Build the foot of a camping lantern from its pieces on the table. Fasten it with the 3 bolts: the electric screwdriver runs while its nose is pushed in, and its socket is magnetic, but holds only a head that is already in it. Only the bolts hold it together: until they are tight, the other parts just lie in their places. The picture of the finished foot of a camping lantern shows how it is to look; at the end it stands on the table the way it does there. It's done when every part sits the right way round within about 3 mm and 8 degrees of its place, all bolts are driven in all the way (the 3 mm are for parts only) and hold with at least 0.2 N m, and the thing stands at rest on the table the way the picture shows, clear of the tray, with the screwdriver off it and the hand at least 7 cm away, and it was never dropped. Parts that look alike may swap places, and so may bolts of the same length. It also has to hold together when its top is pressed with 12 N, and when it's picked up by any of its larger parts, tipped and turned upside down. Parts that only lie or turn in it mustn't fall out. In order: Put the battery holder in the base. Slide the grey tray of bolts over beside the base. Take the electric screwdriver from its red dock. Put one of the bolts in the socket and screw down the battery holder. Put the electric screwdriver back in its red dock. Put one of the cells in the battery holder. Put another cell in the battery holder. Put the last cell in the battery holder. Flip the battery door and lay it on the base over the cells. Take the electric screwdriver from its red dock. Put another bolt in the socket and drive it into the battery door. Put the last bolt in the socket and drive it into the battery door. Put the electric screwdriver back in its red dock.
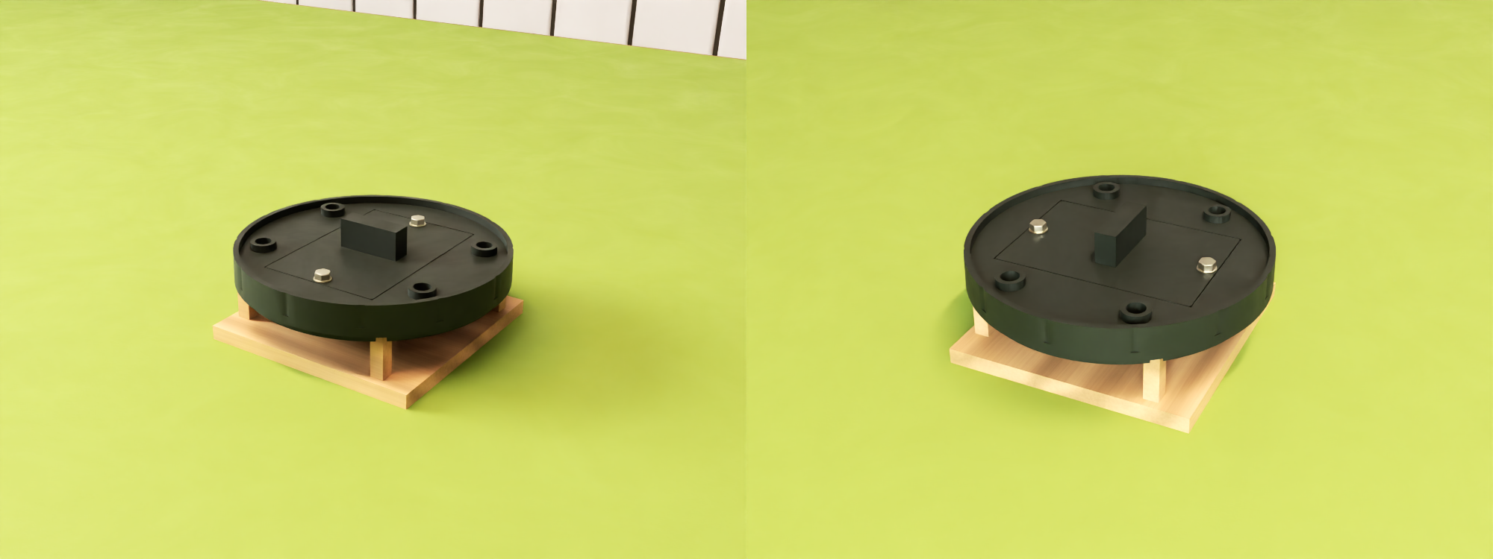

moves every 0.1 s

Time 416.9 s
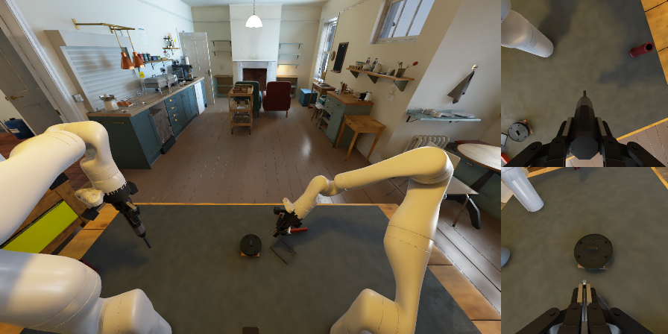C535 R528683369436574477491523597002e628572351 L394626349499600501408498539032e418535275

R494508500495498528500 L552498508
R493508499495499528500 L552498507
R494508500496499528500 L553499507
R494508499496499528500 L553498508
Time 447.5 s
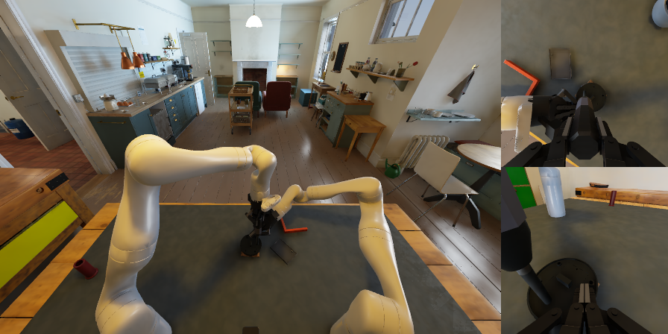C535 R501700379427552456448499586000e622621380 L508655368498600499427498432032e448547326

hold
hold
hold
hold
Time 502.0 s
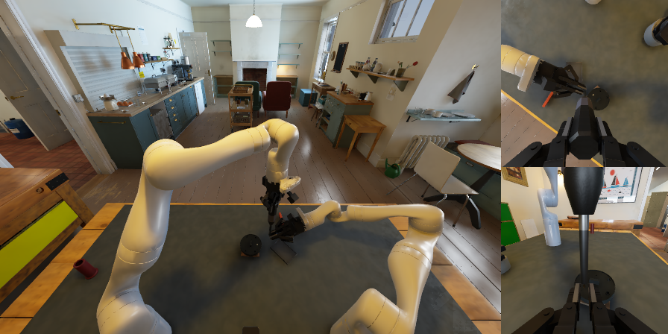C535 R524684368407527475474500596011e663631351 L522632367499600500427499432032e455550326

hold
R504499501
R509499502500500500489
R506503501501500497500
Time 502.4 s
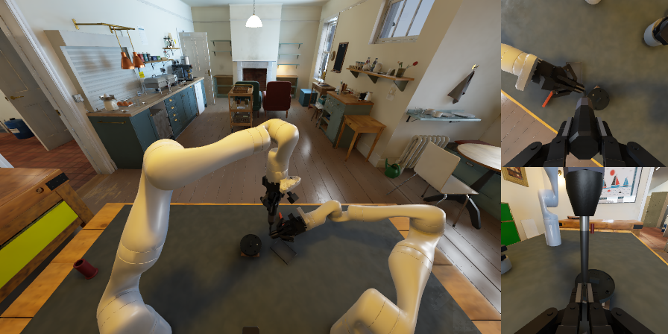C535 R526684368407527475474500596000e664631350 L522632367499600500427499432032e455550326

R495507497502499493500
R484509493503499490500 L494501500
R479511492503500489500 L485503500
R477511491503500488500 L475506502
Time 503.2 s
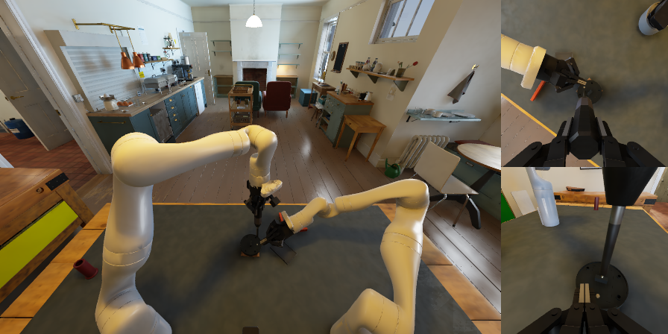C535 R514691363417551476472500596000e645608362 L507637368499600500427499432032e443544322

L465511502
L470513501
L477515501
L487515501
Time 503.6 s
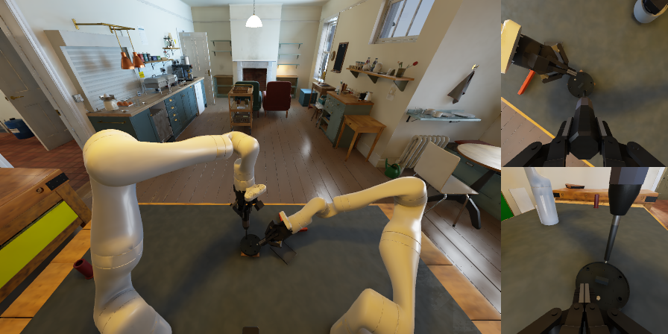C535 R513691363418552476472500596000e644608363 L493644369499600500427499432032e436541318

L494513501
L499507500
hold
L500499500
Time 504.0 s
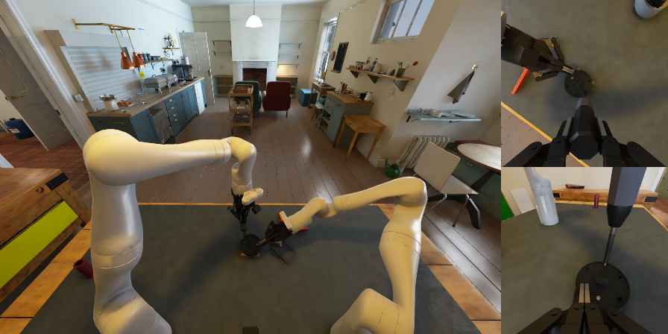C535 R513691363418552476472500596000e644608363 L491648369499600499427499432032e436542319

hold
L500499500
hold
hold
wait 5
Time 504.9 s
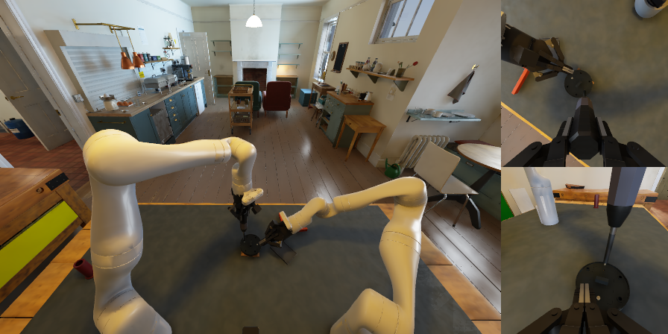C535 R513691363418552476472500596000e644608363 L491648369499600500427499432032e436542319

hold
hold
hold
hold
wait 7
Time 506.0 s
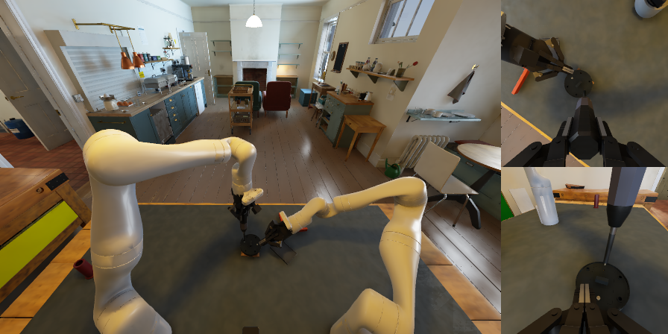C535 R513691363418552476472500596000e644608363 L491648369499600500427499432032e436542319

hold
hold
hold
hold
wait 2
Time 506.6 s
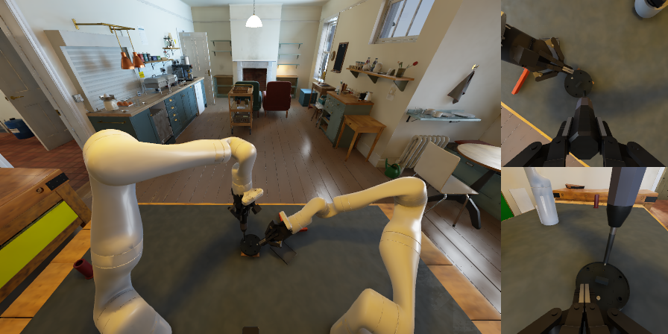C535 R513691363418552476472500596000e644608363 L491648369499600500427499432032e436542319

hold
hold
hold
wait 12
R495503498 L500501500
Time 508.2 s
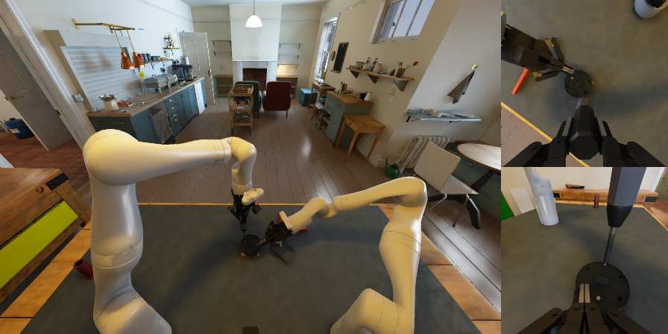C535 R513691363418552476472500596000e644608363 L491648369499600500427499432032e436542319

R489506497 L500503500
R483509494 L500505500
R481511496 L500505501
R480511494 L500505501
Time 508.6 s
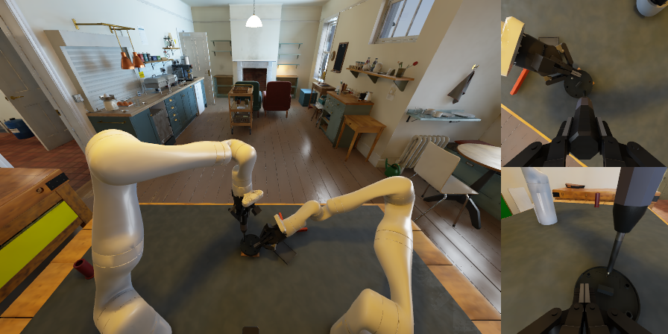C535 R505695361418552476472501596000e639611368 L491650369499600500427499432032e436542320

R481511495 L499504500
R486509496 L500503500
R491508498 L500501500
R496506500 L500500500
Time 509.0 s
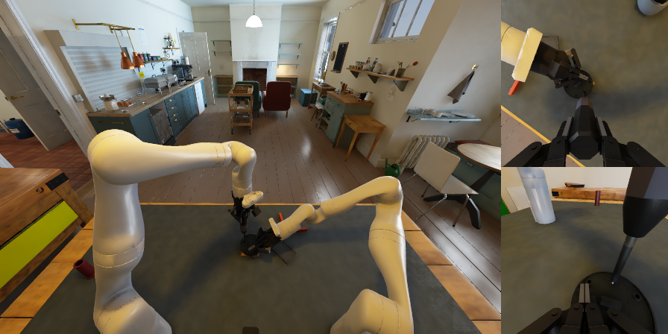C535 R500699359418552476472501596000e633615372 L491652369499600500427499432032e437542320

R498506500 L500500500
R501505501 L500500500
R501505500 L500500500
R501506500 L500501500
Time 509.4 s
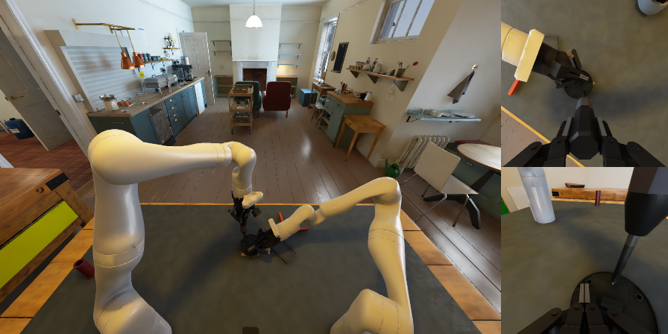C535 R500700359418552476472500596000e633616373 L491652369499600500427499432032e437542320

L500502500
hold
hold
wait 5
L500498500
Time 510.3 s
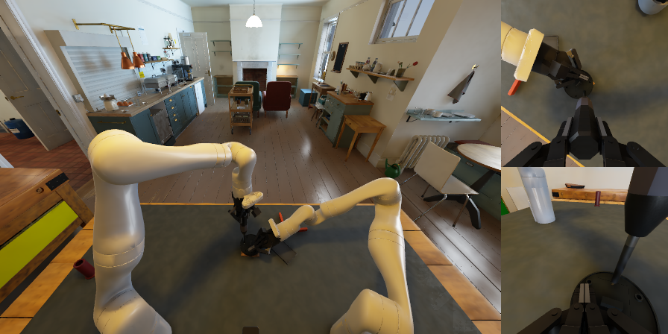C535 R500700360418551476472500596000e634617373 L491653369499600500427499432032e437542320

L500497500
L500496500
hold
L500498500
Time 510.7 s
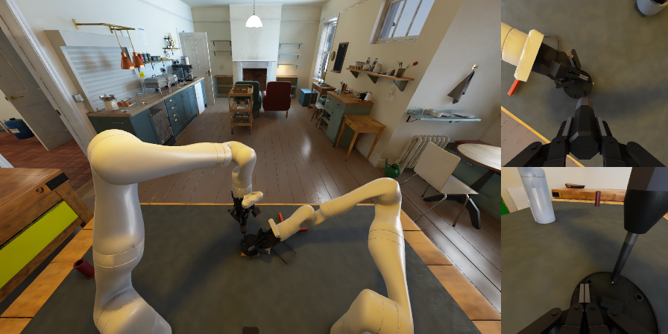C535 R500700359418551476472500596000e634617373 L491652369499600499427499432032e436542320

hold
L500500500
L500500500
L500500500
L500500500
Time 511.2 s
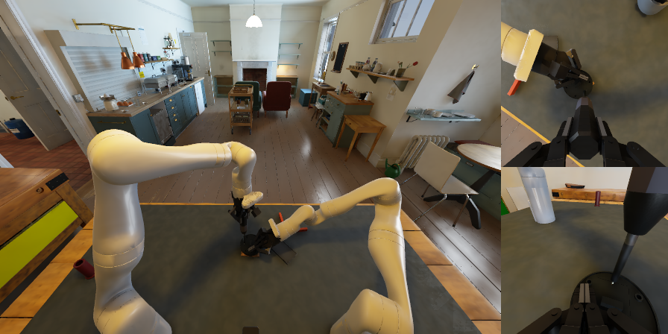C535 R500700359418551476472500596000e634617373 L491652369499600500427499432032e437542320

L500501500
L500502500
hold
hold
L500501500
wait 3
L500499500
L500497500
L500496500
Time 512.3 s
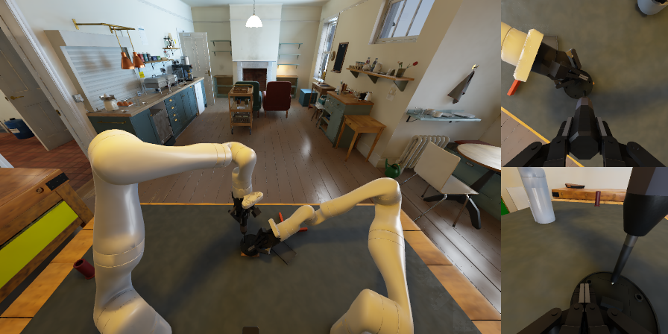C535 R500700359418551476472500596000e634617373 L491653369498600499427498432032e437542320

hold
L501498501
hold
L500500500
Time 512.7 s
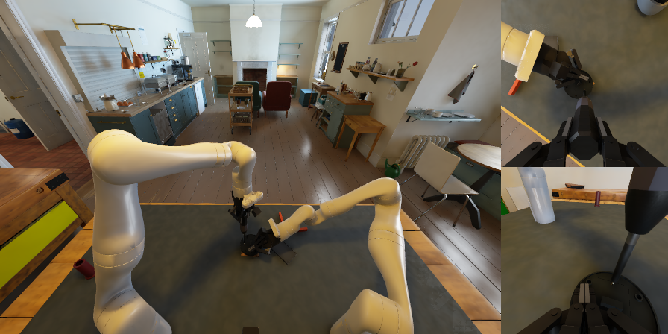C535 R500700359418551476472500596000e634617373 L491652369499600500427499432032e437542320

L500500500
hold
L500500500
L500501499
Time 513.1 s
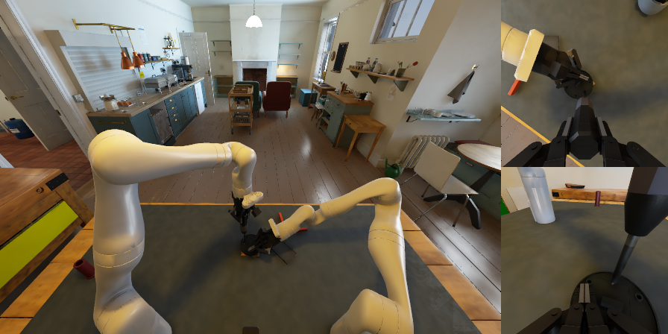C535 R500700359418551476472500596000e634617373 L491653369499600500427499432032e437542320

L500502499
hold
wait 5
L500500500
L500501501
